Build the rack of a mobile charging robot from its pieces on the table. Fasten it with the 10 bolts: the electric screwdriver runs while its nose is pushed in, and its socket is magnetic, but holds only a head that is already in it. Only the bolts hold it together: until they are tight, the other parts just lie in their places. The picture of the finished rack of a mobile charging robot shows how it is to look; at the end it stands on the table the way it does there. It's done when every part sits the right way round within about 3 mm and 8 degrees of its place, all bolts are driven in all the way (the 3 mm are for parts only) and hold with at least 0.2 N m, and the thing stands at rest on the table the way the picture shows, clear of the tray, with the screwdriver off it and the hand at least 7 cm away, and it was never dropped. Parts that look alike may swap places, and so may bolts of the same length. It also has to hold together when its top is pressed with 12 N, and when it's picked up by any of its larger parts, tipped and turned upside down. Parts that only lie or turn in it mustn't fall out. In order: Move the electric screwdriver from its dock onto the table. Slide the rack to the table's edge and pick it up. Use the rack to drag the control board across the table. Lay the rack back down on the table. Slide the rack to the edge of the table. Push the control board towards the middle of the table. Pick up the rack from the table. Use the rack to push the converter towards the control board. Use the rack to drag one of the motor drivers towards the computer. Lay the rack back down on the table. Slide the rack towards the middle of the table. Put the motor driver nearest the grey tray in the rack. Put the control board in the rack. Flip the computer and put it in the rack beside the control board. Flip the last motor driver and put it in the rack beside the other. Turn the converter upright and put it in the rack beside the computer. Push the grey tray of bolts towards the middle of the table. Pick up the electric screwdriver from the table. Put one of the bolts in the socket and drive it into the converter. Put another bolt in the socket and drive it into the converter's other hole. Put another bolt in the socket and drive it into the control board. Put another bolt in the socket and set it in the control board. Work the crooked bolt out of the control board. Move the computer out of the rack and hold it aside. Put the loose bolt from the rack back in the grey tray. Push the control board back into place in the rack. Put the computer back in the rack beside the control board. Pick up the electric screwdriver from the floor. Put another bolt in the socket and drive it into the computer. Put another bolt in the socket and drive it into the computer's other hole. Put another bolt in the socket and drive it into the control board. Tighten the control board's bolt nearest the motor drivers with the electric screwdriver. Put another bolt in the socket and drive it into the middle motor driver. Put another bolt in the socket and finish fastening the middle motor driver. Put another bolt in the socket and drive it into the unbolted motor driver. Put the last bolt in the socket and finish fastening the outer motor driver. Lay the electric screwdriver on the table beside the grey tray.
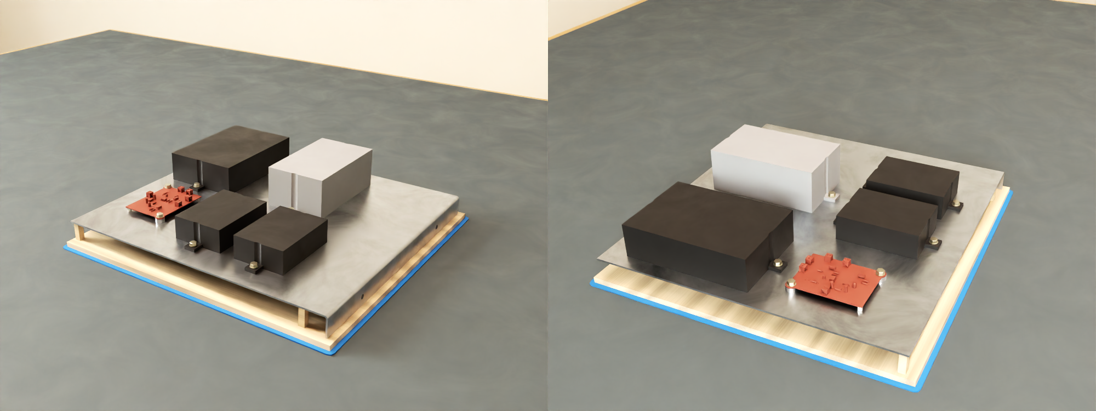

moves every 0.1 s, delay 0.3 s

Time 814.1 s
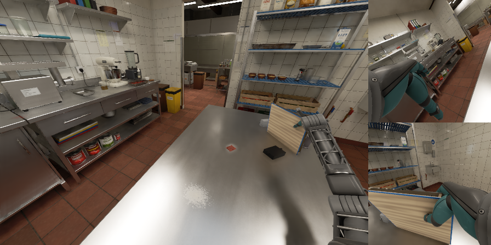C530 R678600415505573568597480514019t513529624i516562625m503563625r487563622e630604296 L387614256478586545536550421096t515512623i522394624m504394625r488393622e410592124 E454530

Ri495478490
hold
hold
Ri496477490
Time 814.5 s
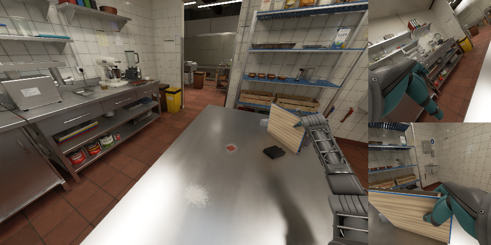C530 R678600415506574567597481513018t516528624i527561625m503562625r487562622e630604296 L387614256478587545536550421096t515512623i522394624m504394625r488393622e410592124 E454530

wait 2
Rt503532487i497482493m501489495r501494498
Rt501512497i499494498m500496499r500498499
Rt500499500i500501500m500501500r500501500
Rt500497500i501503500m500503500r500503500
Rt500496500i501504500m500504500r500505500
hold
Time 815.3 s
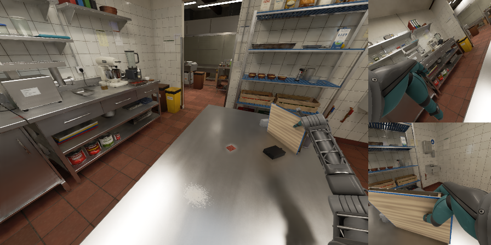C530 R678600415506573568597480513020t515527624i523562625m503563625r487563622e630604296 L387614256478587545536550421096t515512623i522394624m504394625r488393622e410592124 E454530

Rm500502500
R500499502
R499497503
R499496504t500499499
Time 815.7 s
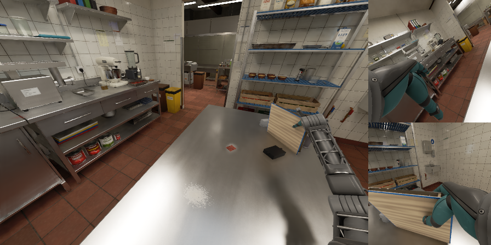C530 R678600415505573568597481513028t515523624i524566625m503567625r487568622e630604296 L387614256478587545536550421096t515512623i522394624m504394625r488393622e410592124 E454530

R499495505
R499496504t501500499
hold
hold
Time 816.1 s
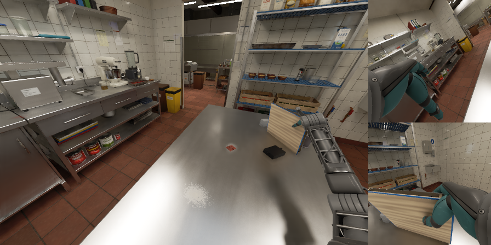C530 R678599416505573568597481513030t514522624i524567625m503567625r487568622e630604297 L387614256478587545536550421096t515512623i522394624m504394625r488393622e410592125 E454530

Rt500498501i497495500m501495500r500494500
hold
Rt500498501i498495500m500495500r500494500
Ri499495500m500495500r500494500
Rt500501501i500499500m500499500r500499500
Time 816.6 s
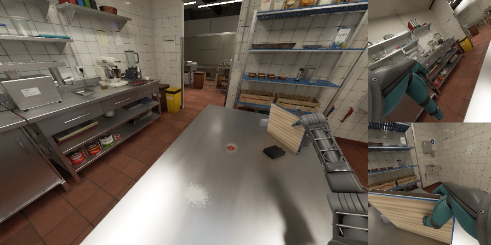C530 R677598416505573568597481513029t515522623i523566625m504566625r487567622e630603298 L387614256478587545536550421096t515512623i522394624m504394625r488393622e410591125 E454530

Rt502518497i499491497m500496498r501496499
Rt504535489i499483493m500491496r501494498
Rt505543481i499475488m501487493r501491497
Rt504539482m501486493r501491496
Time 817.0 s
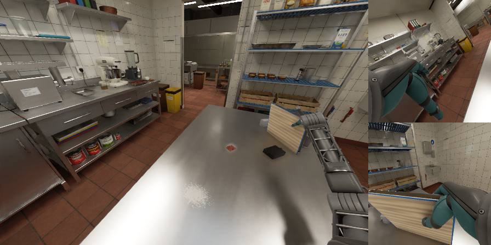C530 R678598416506573568597480513027t515520624i521561626m504562626r487562622e630603298 L387614256478587545536550421096t515512623i522394624m504394625r488393622e410591125 E454530

Rt505540481i499473487m501484493r501491496
hold
Rr501492497
R499499501t504540481
hold
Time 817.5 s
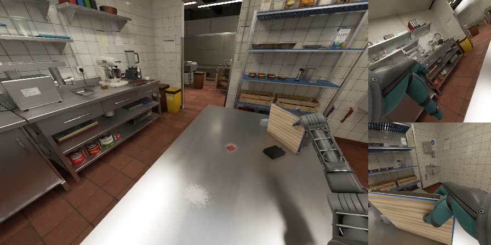C530 R677598416506573568597480513019t515527624i521560625m504561625r487561622e630603297 L387614256478587545536550421096t515512623i522394624m504394625r488393622e410592124 E454530

Ri498474488
hold
hold
Ri500473487
hold
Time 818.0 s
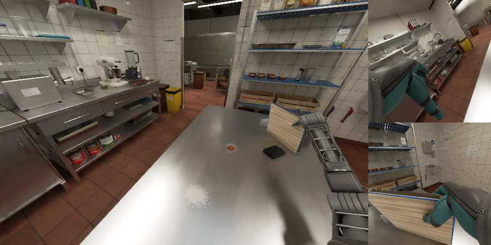C530 R677598416506573568597480513019t515526624i520560625m504560625r488561622e630603298 L387614256478587545536550421096t515512623i522394624m504394625r488393622e410592124 E454530

hold
hold
Rt504541481
hold
Rt503541481
hold
hold
hold
hold
hold
hold
hold
hold
hold
hold
hold
hold
Rt502541481
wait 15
Rr500493497e494506505
Rt502541481e490510508
Re488511509
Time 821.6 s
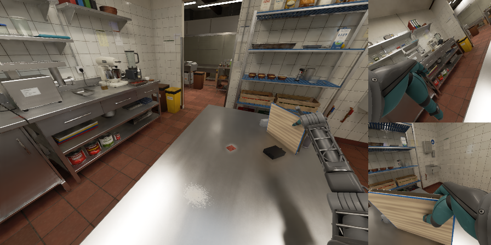C530 R677598416505573568597480513019t515526624i520560625m504560625r488560622e630603298 L387614256478587545536550421096t515512623i522394624m504394625r488393622e410592124 E454530

Re489509508
Re489508509
Rt502541481e489508509
hold
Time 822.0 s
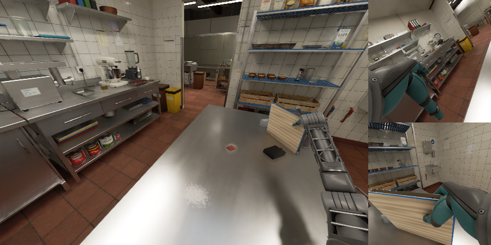C530 R677598416505573568597481513019t515526624i520560625m504560625r487560622e627606300 L387614256478586545536550421096t515512623i522394624m504394625r488393622e410591124 E454530

Rr501493498
Rt501541481
hold
Rr501492497
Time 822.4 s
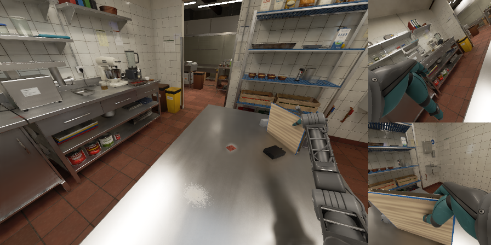C530 R677598416505573568597481513018t515526624i520560625m504560625r487560622e623609303 L387614256478587545536550421096t515512623i522394624m504394625r488393622e410592124 E454530

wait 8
R500499501499499499500
R499497504498498497500
R498494507496496495500
R496491510495495494500
